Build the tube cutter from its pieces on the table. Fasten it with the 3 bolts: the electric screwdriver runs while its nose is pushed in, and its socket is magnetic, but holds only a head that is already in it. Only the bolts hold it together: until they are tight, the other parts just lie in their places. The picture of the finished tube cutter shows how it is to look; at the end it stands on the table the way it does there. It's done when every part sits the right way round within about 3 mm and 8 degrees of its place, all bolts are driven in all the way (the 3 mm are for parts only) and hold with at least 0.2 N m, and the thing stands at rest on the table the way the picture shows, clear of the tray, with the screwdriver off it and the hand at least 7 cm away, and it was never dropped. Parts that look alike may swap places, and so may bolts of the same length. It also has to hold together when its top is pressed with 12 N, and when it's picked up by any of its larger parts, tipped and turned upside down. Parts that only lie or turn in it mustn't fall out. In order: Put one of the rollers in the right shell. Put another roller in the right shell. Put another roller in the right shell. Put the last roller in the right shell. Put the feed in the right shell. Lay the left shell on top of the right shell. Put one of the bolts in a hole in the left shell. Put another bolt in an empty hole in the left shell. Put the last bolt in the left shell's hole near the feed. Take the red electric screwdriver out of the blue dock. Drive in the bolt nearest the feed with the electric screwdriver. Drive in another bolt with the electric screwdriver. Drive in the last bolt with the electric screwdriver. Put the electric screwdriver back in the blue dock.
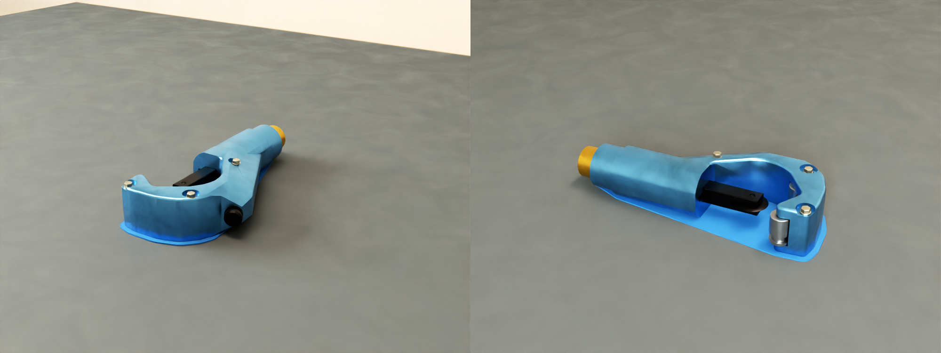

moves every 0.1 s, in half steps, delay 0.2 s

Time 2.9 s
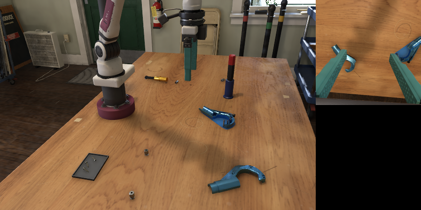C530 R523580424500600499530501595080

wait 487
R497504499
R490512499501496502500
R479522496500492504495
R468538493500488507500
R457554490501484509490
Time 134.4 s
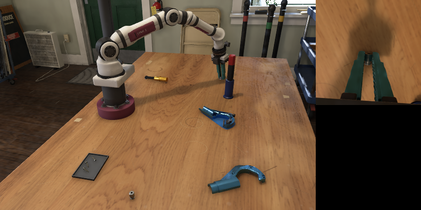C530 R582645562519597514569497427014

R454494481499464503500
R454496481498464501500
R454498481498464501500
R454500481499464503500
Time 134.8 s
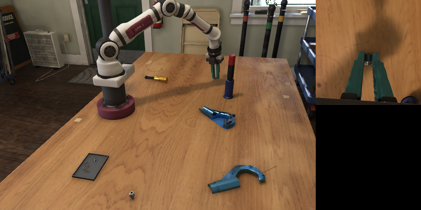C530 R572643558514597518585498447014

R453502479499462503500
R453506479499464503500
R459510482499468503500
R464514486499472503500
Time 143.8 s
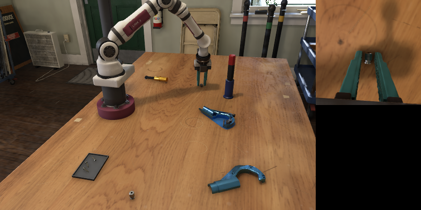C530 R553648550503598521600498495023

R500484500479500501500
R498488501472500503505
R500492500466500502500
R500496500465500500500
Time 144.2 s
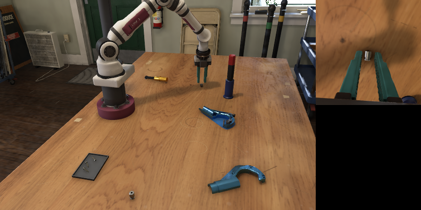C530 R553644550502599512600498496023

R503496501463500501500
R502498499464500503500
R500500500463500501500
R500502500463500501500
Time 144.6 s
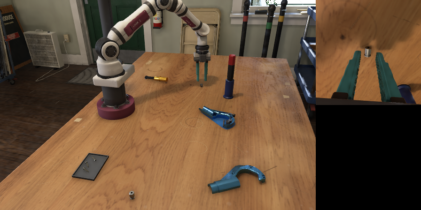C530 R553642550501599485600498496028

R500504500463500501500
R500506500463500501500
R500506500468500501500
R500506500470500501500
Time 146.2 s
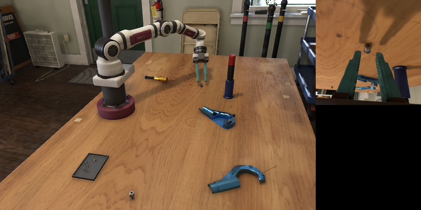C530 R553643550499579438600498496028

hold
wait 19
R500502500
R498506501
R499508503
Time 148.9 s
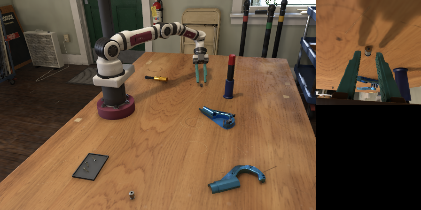C530 R553645550498579438600498495028

R500508500
R500508500
R500508500
R500506500
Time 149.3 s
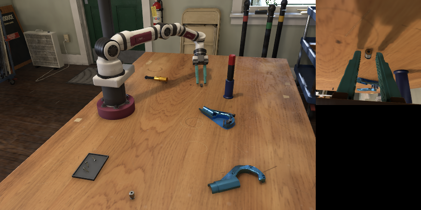C530 R553647550498579438600498495028

R500504500
R500504500
R500504500
R500504500
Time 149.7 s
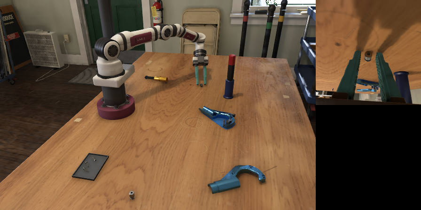C530 R553648550498579438600498495028

R500504500
R500504500
hold
R500506500
R500508500
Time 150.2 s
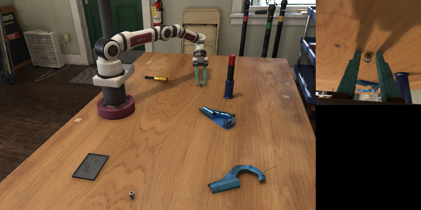C530 R553649550498579438600498495028

R500500500
hold
hold
hold
hold
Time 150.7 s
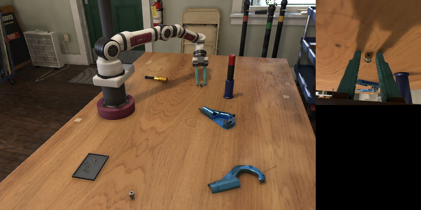C530 R553649550498579438600499495028

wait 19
R500500500500500500472
hold
hold
hold
hold
hold
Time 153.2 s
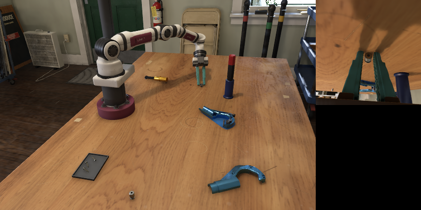C530 R553649550498579438600498495014

hold
R500496500
R502492499
R502486492503502501500
R501478483507504500500
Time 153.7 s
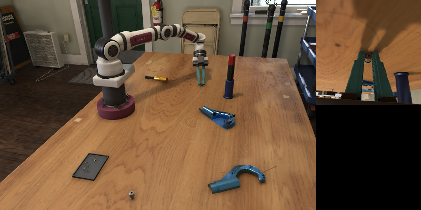C530 R553648550498579438600498495013

R502472468515508498500
R501470455522512498500
R501470443528516500500
R503472435530518499500
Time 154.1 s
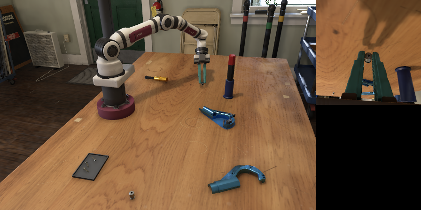C530 R553643545497584445600498491013

R504474432530520496500
R504478432532518495500
R504480432531518493500
R507482433531518493500
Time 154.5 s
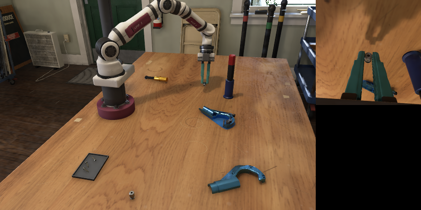C530 R554638531493594467597499477013

R507486433530518492500
R506488431529518490500
R508490430529518490500
R509490432530518487500
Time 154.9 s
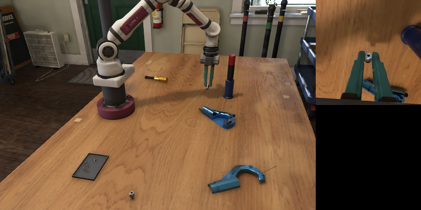C530 R555635516496600492593500464013

R509490432529518485500
R506490431529518485500
R506492431528518484500
R508492430525518483500
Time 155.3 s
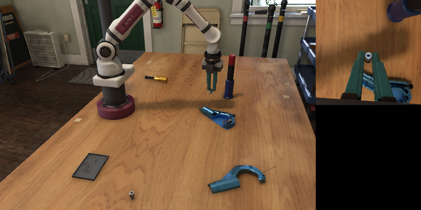C530 R556632501507599515588501452013

R509492429525516483500
R508494430525516480500
R507498429524518479500
R507500429523518480500
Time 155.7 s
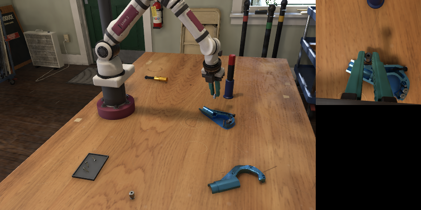C530 R558631485522592533581501442013

R509502429522518478500
R508504428521518476500
R508508430521518476500
R507514433519518477500
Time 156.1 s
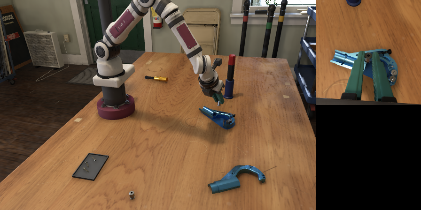C530 R559631470542579545573500431013

R504516444515514482500
R503518459511512484500
R501518474506508490500
R502514487502504496500
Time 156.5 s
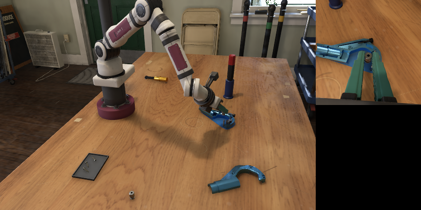C530 R560634457558565549564500423013

R501508497
hold
R500500500
hold
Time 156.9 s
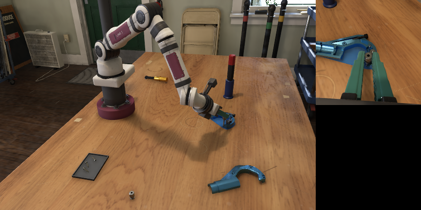C530 R560637454562562549562500422013

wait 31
R500502500
R500506500
R500508500
R500506500499500498500
R501506502
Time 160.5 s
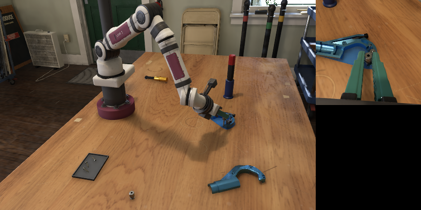C530 R560637454561562549562500422013

R501508502
R500510500
R500510500
R500510500
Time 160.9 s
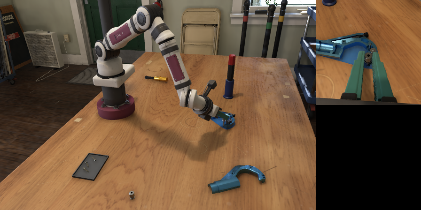C530 R560639454562562548562499422014

R500510500
R500512500
R500512500
R500512500
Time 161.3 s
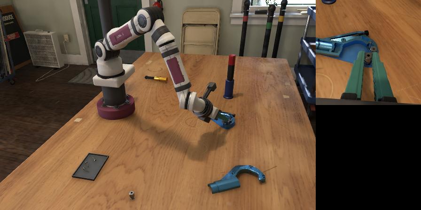C530 R560641454562561549562499422014

R500510500
R501506502
hold
hold
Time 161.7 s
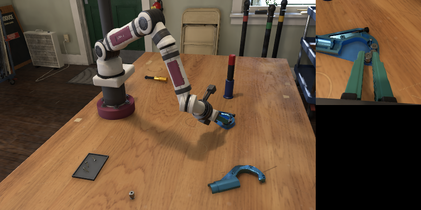C530 R560643454562562549562499422013

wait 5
R501500502500500500514
R501500502500500500504
hold
R500500500
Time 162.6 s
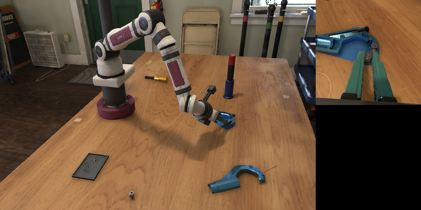C530 R560643454562562548562499422014

hold
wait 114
R500498500
R500494500
R498490497
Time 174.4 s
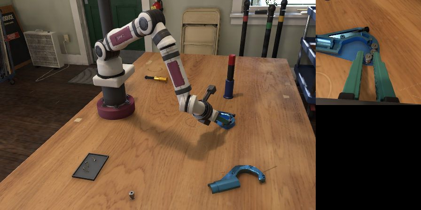C530 R560643454562562548562499422017

R488484488498498504500
R476478475494496506500
R460474461491496508500
R446474448488494512505
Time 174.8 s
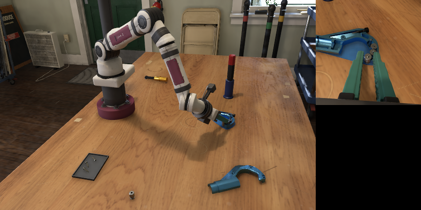C530 R559641453561563548563499422017

R433478438486492515500
R426482430482492517503
R423488425482492517500
R422492423482492517500
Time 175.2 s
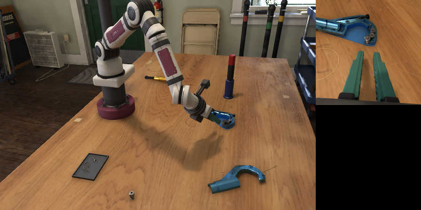C530 R548636442554571545566497425019

R421496421481490518500
R422500423481490518503
R422502423481492518500
R419504422481492518504
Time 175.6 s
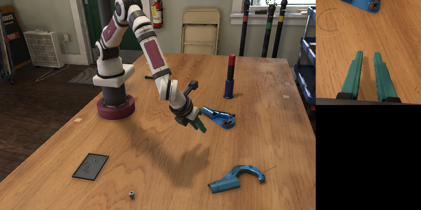C530 R530633425542583537571495429020

R419504422481492518500
R421506421479492519500
R421510421479492519500
R421512421481492518500
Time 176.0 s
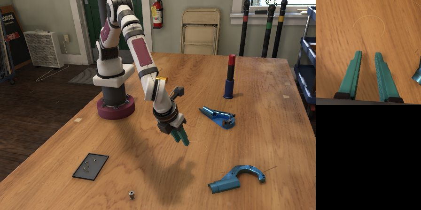C530 R513633409529592527575495434024

R423514420481490518505
R423520420481490518500
R422526423480492517500
R425528428480494517500
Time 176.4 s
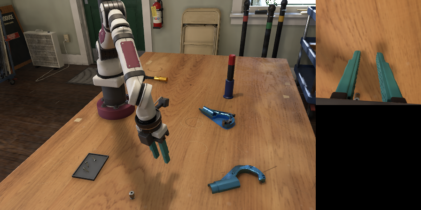C530 R496636391516598515580497440029

R434526437483494515500
R448524447487494513500
R464518463490496511503
R480512477
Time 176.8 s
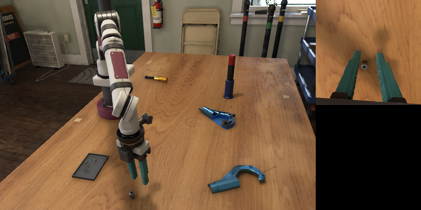C530 R480641376505600504583498445029

R492506491497498502500
R499502498498498501495
R500500500498500501500
R500500500
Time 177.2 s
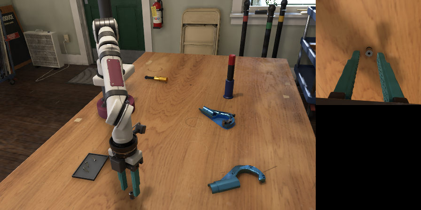C530 R475643371500600499584500446032

R500500500500500500505
hold
hold
hold
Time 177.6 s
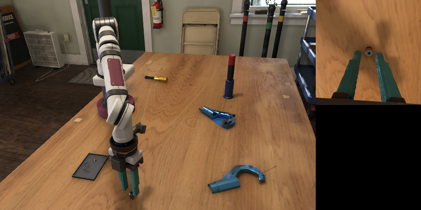C530 R475643371500600499585500447027

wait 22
R503504501
R503508501
R501514502
R501514502
R501510502
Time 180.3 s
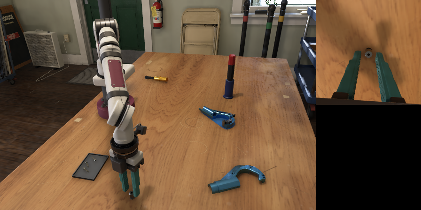C530 R475645371500600499585500447027

R500506500
hold
hold
R500500500500500500473
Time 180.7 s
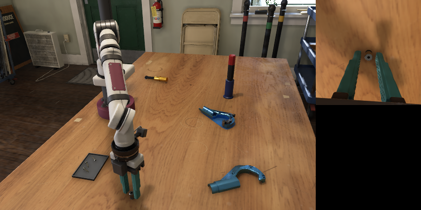C530 R475647371500600499585500447027

hold
hold
hold
hold
hold
